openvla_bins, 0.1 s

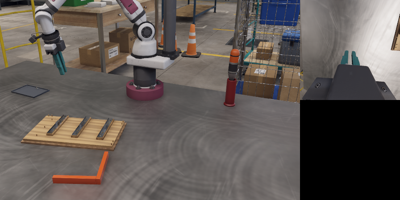R -368 -124 1311, 14 80 58, -23 59 -77, 10. Camera 1318, -1 -91 -41

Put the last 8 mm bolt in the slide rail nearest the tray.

113 126 139 128 133 132 33
